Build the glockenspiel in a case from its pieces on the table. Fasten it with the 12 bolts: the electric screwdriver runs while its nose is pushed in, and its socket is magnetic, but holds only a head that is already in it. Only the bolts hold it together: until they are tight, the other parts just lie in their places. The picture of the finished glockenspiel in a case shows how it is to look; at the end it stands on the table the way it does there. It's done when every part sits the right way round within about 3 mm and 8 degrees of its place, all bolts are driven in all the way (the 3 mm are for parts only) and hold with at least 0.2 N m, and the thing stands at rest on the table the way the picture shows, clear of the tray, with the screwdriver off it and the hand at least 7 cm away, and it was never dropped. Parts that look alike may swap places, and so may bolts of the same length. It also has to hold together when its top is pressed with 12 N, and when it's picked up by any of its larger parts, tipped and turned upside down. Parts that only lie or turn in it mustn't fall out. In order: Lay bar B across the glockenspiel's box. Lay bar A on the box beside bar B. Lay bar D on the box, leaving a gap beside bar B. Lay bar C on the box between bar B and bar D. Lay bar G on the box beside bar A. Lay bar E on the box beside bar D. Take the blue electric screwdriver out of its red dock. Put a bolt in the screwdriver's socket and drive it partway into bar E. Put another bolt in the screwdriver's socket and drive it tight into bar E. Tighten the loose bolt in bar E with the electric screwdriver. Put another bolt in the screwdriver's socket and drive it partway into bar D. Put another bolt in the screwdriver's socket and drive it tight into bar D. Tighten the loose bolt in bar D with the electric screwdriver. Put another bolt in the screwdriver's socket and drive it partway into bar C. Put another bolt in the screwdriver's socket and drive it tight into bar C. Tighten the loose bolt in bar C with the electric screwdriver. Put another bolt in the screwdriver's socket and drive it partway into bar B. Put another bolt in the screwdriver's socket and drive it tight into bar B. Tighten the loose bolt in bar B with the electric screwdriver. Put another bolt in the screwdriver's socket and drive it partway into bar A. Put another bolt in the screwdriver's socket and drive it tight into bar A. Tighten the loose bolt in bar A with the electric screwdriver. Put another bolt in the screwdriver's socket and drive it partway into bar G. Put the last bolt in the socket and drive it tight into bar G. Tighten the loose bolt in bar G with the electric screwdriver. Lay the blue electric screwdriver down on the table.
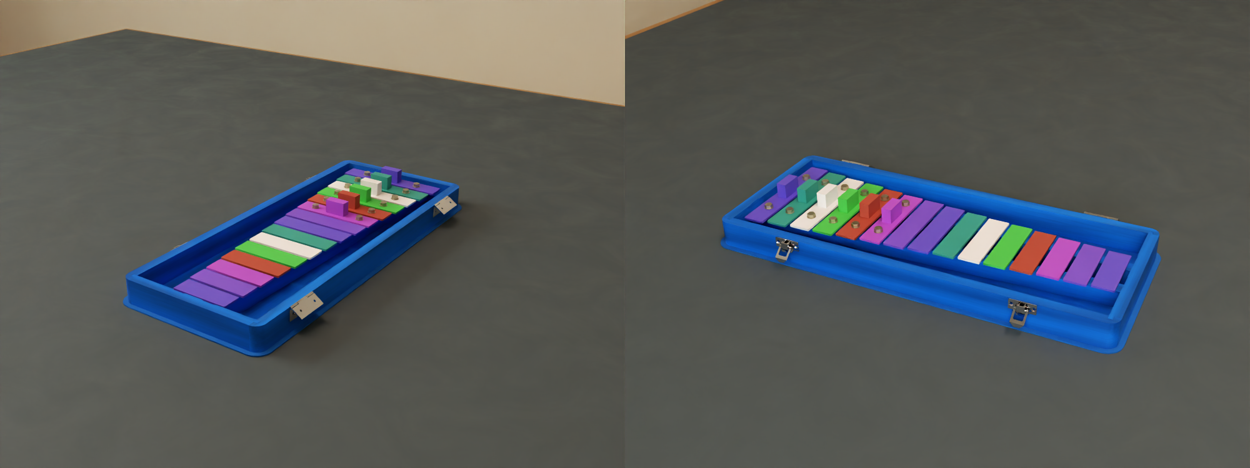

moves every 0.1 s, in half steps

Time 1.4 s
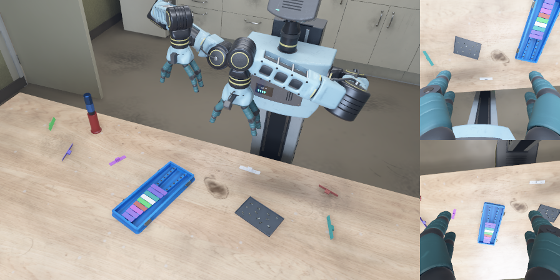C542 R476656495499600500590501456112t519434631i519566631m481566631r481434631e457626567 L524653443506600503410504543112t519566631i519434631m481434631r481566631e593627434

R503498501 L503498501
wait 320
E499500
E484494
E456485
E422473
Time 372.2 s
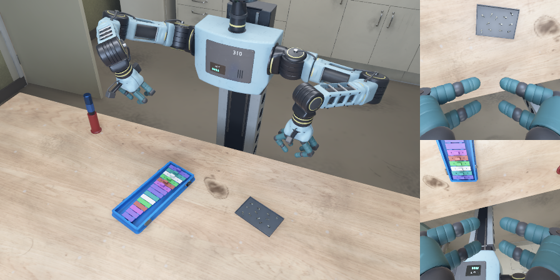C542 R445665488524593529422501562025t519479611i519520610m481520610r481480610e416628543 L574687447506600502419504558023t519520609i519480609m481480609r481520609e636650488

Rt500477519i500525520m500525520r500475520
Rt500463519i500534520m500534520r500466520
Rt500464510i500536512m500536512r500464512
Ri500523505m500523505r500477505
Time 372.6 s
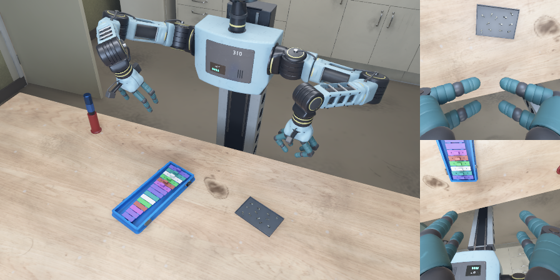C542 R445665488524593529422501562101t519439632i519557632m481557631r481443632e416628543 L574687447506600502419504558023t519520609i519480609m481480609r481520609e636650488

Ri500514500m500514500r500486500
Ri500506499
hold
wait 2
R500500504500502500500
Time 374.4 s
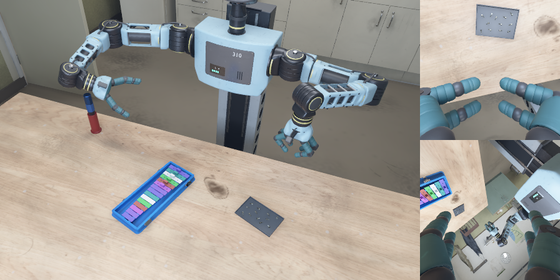C542 R430676501592539496533428561112t519434631i519566631m481566631r481434631e403650575 L574687447506600502419504558023t519520609i519480609m481480609r481520609e636652488

R394510584640622418500 Le499490498
R381508595641616409500
R371500602635610400500e545490640
R369496611625602394500e553470630 Le499498498
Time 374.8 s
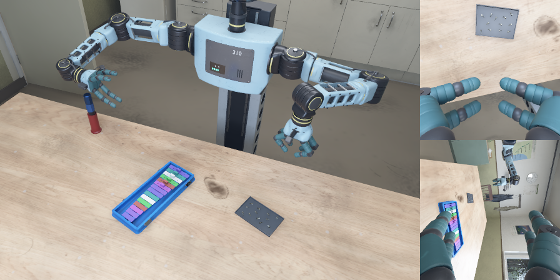C542 R407679515586510451497403474112t519434631i519566631m481566631r481434631e407653600 L574687447506600502419504558023t519520609i519480609m481480609r481520609e636650488

R371488617613596391500
R373478620600588392500
R381462619585582397500e564426581
R398458613566572405500
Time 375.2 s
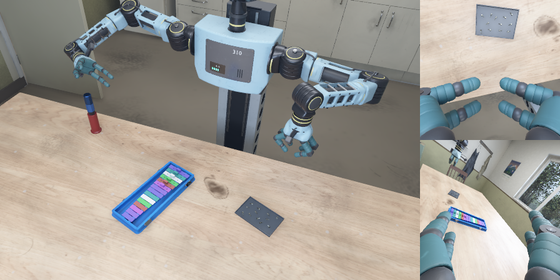C542 R386678536555504417428451450112t519434631i519566631m481566631r481434631e417645617 L574687447506600502419504558023t519520609i519480609m481480609r481520609e636651488

R415456601550564417500
R430456587536554430500e549436530
R445460572525544444500
R461466553516532459500
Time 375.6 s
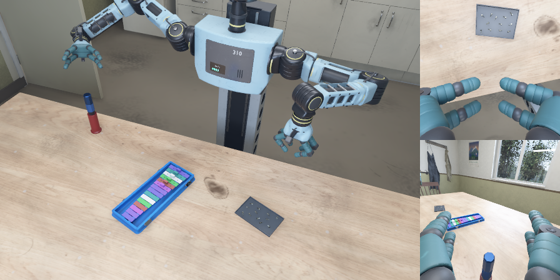C542 R375672551529507405405494470112t519434631i519566631m481566631r481434631e426634624 L574687447506600502419504558023t519520609i519480609m481480609r481520609e636651487

R476476533510520473500
hold
hold
R502498504500502500500
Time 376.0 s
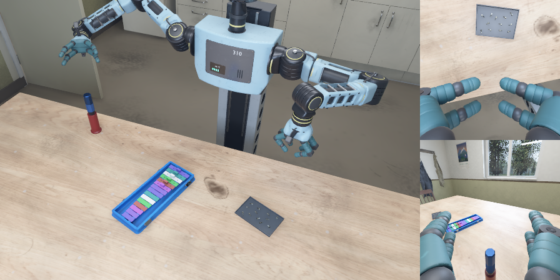C542 R373670554524507403403503476112t519434631i519566631m481566631r481434631e428631624 L574687447506600502419504558023t519520609i519480609m481480609r481520609e636651487

hold
hold
hold
hold
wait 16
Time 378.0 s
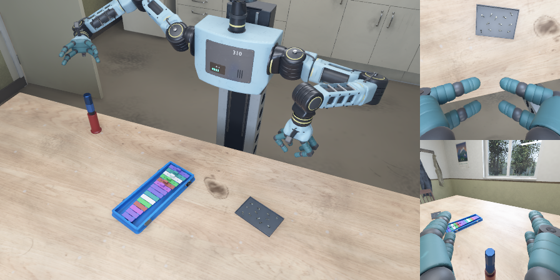C542 R373670554523507403403503477112t519434631i519566631m481566631r481434631e428630625 L574687447506600502419504558023t519520609i519480609m481480609r481520609e636651487

R502506499t500510500i500490500m500490500r500509500
R503522497t500513500i500488500m500488500r500512500
R503546492t500512500i500489500m500488500r500511500
R505574487t500512500i500490500m500489500r500510500
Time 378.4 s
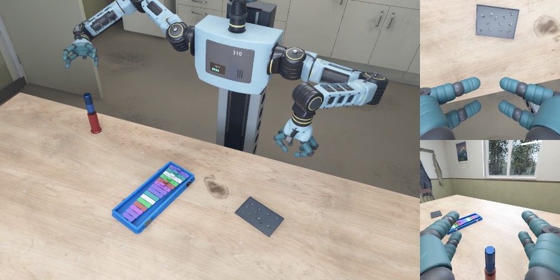C542 R373674553523507403403503477091t519448631i519554631m481554631r481446632e427632624 L574687447506600502419504558023t519520609i519480609m481480609r481520609e636651487

R505596482t500512500i500489500m500489500r500511500
R506608480t500512500i500489500m500489500r500511500
R508614479500500500500t500512500i500490500m500489500r500510500
R510616478t500511500i500489500m500489500r500510500
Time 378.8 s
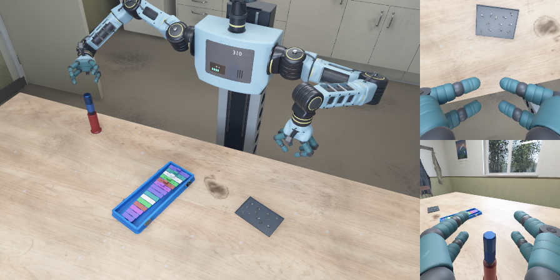C542 R374692550524507403403503477063t519463631i519542632m481541631r481458632e421638620 L574687447506600502419504558023t519520609i519480609m481480609r481520609e636651487

R508616479t500505500i500489500m500489500r500511500
R508614479t500504500i500490500m500495500r500510500
R509606481500498500500i500495500m500495500r500504500
R508586483i500499499m500498499r500501499
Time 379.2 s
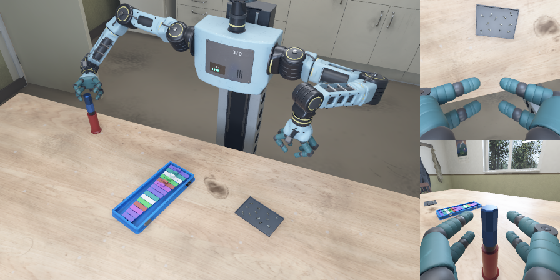C542 R375711546524506403403503476048t519468631i519533632m481533631r481467632e414647613 L574687447506600502419504558023t519520609i519480609m481480609r481520609e636651487

R506562489t500505499i500493499m500492499r500507499
R504534494t500501500i500498500m500498500r500502500
R504514498r500501500
Rm500502500
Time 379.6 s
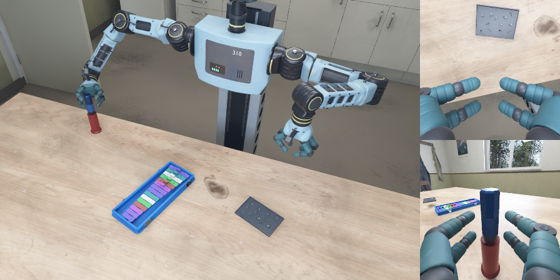C542 R375717545525506403403503476044t519470631i519530631m481530631r481469631e411652608 L574687447506600502419504558023t519520609i519480609m481480609r481520609e636651487

Rt500499500i500501500
hold
Re496492491
Le501496502
Re497494493
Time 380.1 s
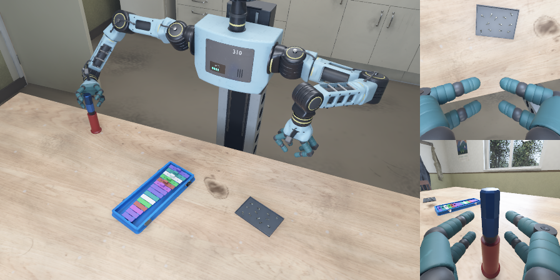C542 R375717545525506403403503476046t519469631i519531631m481531631r481469631e411651607 L574687447506600502419504558023t519520609i519480609m481480609r481520609e636650487

Le500504500
hold
hold
hold
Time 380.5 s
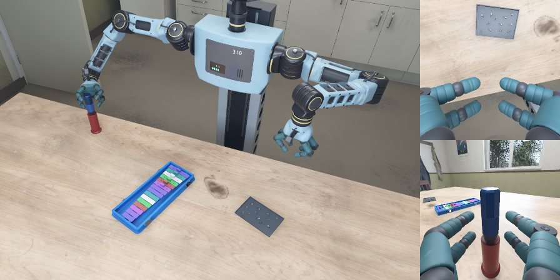C542 R375717545525506403403503476046t519469631i519531631m481531631r481469631e411652608 L574687447506600502419504558023t519520609i519480609m481480609r481520609e636651487

hold
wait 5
R502500495
R505500487
R507500477
